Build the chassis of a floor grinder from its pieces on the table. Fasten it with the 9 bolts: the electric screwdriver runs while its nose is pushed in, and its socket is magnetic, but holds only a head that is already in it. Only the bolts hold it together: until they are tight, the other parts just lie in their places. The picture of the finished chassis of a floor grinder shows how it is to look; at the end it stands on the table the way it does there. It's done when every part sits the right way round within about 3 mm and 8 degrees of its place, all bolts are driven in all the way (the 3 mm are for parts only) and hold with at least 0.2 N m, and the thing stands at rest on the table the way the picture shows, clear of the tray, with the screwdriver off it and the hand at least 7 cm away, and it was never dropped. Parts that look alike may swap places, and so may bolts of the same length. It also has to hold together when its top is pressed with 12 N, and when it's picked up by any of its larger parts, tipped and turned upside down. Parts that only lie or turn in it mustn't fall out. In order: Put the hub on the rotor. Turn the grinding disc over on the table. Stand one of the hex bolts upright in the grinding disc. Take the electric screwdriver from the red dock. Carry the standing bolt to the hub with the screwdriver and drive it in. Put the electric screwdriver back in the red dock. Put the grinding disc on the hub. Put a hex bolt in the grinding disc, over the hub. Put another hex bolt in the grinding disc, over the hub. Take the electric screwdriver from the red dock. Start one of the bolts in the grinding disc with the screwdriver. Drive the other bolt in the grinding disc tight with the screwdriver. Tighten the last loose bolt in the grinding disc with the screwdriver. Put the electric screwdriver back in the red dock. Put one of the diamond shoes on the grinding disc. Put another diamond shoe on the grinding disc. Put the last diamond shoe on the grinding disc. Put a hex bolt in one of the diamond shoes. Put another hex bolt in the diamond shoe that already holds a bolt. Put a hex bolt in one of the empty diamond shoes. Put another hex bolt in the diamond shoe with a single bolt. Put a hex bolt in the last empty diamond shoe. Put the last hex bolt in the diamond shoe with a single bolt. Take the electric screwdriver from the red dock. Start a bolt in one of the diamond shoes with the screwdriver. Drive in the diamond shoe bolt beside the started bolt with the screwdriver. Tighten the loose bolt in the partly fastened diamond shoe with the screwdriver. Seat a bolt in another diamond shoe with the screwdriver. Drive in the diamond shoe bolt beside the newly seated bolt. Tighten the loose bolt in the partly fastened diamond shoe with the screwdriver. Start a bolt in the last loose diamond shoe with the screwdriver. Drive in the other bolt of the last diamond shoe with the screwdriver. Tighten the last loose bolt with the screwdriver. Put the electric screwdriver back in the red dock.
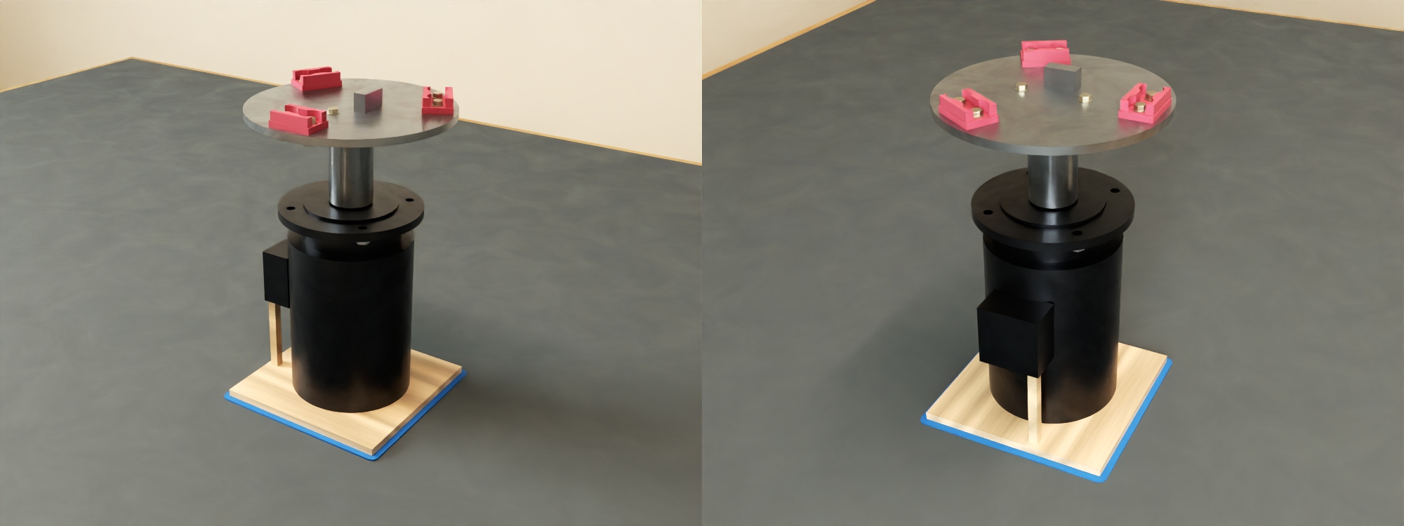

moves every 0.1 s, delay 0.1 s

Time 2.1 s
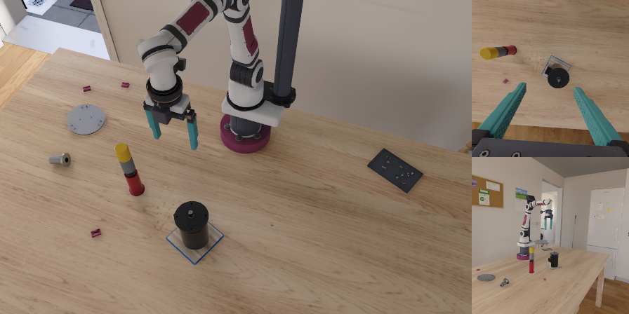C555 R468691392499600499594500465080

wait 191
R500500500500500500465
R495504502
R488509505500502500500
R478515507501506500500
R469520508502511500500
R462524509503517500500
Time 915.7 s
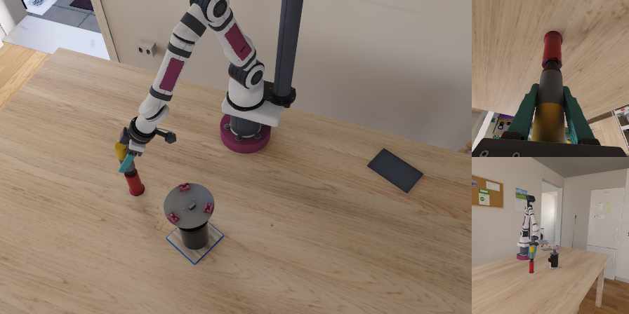C555 R421746415450586498504500400037

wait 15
R500500500
R500502501
R500504501
R500505500
R500505500500500500519
hold
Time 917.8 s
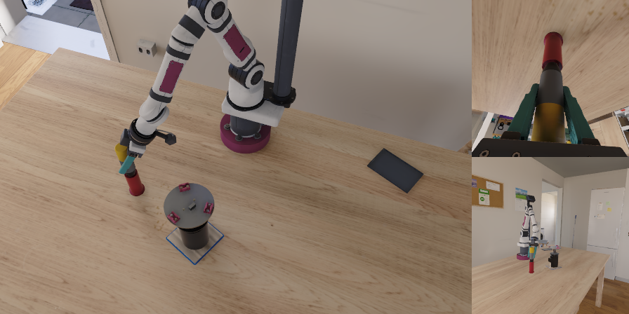C555 R420749415449586498504500400037

hold
hold
hold
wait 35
R502499500
R504498500
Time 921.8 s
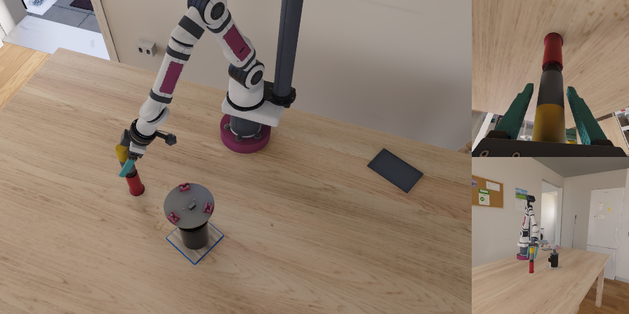C555 R421749415450586498504500400056

R508496500
R513494501
R521490501
R528487502
R530489509500499499500
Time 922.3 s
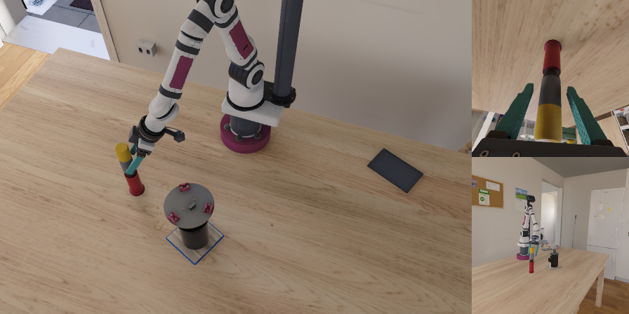C555 R430744416449586498504500400056

R526493519
R520496523
R514497522
R510498518500501500500
R508499513
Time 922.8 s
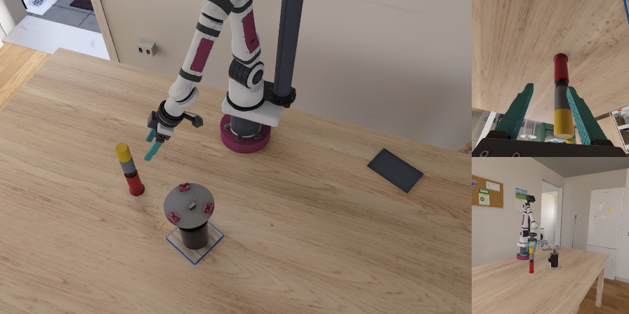C555 R439742425450586497505500400056

R505499507
hold
hold
hold
hold
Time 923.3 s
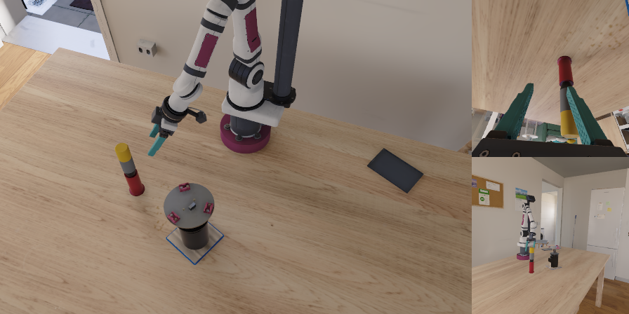C555 R441741428449586497505500400056

hold
hold
hold
hold
hold
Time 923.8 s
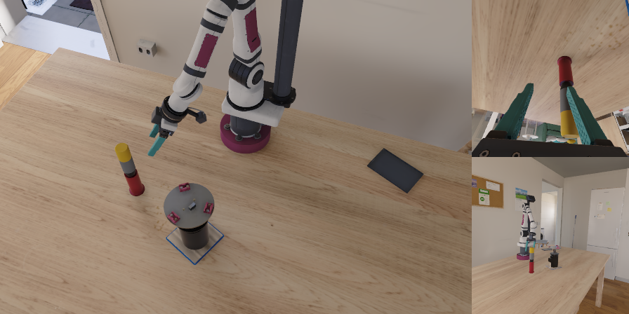C555 R441741428450586497504500400056

done
